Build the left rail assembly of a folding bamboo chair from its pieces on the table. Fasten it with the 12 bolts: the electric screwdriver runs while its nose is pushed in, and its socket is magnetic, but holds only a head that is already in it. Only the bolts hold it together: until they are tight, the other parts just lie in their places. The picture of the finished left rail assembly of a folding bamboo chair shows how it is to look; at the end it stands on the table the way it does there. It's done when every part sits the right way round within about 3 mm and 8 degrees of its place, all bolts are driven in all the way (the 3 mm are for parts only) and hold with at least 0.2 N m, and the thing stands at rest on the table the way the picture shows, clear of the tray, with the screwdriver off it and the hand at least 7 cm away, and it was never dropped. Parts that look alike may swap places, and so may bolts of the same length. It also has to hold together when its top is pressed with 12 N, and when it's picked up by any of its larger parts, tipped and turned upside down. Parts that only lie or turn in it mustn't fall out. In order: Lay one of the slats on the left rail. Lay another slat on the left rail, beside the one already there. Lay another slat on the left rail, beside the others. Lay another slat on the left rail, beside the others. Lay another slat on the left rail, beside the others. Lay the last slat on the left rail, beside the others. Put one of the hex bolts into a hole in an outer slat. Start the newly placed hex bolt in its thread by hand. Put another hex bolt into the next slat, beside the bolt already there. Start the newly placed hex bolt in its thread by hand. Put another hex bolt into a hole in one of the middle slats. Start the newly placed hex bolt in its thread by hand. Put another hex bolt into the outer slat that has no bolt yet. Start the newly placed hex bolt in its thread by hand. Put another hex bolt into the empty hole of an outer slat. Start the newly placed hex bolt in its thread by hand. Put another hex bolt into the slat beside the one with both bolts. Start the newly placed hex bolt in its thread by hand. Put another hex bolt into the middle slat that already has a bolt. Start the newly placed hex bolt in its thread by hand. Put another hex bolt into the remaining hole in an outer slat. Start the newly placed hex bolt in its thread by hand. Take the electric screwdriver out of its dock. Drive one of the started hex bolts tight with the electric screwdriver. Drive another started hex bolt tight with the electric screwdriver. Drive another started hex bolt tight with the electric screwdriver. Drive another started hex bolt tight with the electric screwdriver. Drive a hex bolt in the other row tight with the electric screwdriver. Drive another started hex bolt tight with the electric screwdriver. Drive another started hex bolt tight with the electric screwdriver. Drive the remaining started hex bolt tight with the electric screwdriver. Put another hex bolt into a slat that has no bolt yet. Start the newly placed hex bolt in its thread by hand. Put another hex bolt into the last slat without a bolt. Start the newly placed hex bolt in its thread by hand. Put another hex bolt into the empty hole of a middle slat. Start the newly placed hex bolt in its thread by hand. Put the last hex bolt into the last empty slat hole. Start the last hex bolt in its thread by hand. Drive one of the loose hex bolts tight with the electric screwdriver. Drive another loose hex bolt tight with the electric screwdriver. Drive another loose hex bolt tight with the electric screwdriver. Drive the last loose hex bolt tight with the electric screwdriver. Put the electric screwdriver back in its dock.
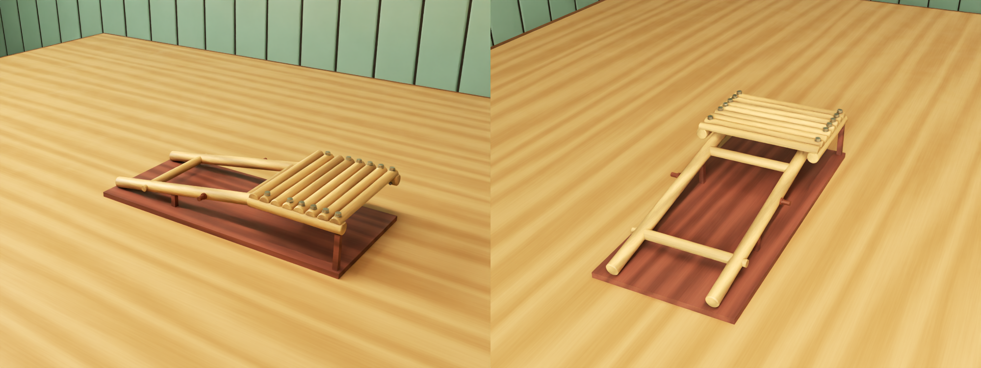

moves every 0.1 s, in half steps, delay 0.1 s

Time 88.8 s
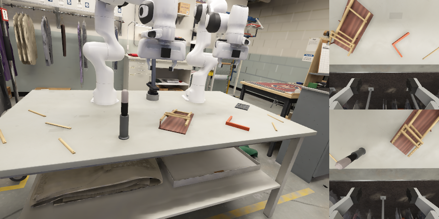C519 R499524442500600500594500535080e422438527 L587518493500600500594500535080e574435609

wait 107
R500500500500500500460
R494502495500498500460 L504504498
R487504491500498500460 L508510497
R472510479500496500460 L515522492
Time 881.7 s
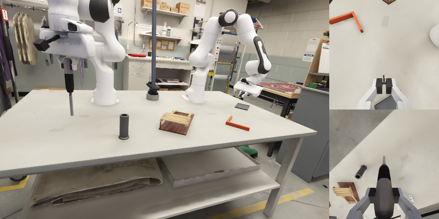C519 R418526410500600500404500529027e409438523 L649573568439570463448500585006e606443591

L460492401498514500500
L456498401498514500500
L458500401498514500500
L458498403500514500500
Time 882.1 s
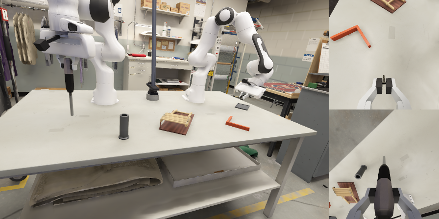C519 R418526410500600500404500529027e409438523 L641571548436570469457500590006e602442587

L456498407500514500500
L456498405498514500500
L456502403498514500500
L456504403500514500500
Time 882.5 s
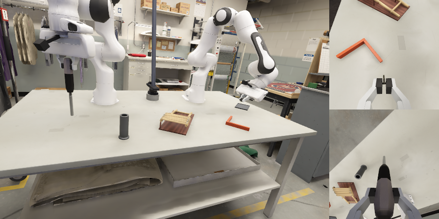C519 R418526410500600500404500529027e409438523 L632571525433570477468500595006e600444580

L456504403500514500500
L454502403498514500500
L450500402498516500500
L448498404498516500500
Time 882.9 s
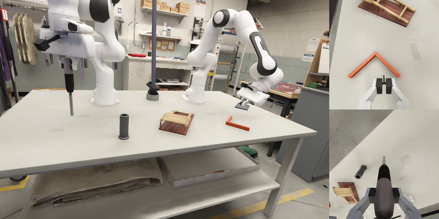C519 R418526410500600500404500529027e409438523 L622571504431570485479500598006e598447571

L446498404498516500500
L446498406498516500500
L442500407500516500500
L442500407500516496500
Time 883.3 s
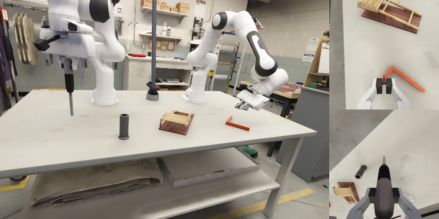C519 R418526410500600500404500529027e409438523 L611571484429571494491500600006e596453561

L438502405499518494500
L437502409497520492500
L436504419497520492500
L432500424497522488500
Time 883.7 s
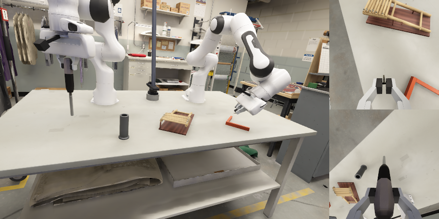C519 R418526410500600500404500529027e409438523 L599571465432574504505500600006e593460551

L427498428498520484500
L421498433494518479500
L420502441493516473500e444516480
L413502446492514467500
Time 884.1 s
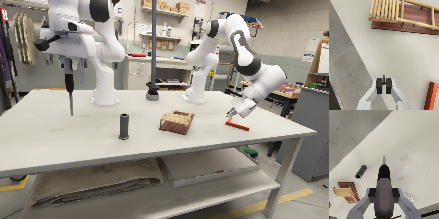C519 R418526410500600500404500529027e409438523 L583571450443582511519500598006e587466544

L405502451488512461500
L404500461487508456500
L402500473485506454500
L403500487485504454500
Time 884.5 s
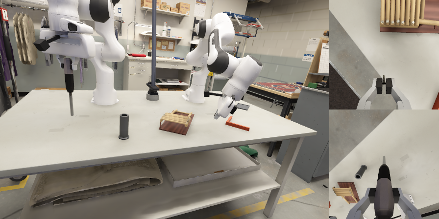C519 R418526410500600500404500529027e409438523 L564571441469595509527499596006e573468542

L399502501483504454500
L400502517483502454500
L400502529485502454500
L403500538485500454500
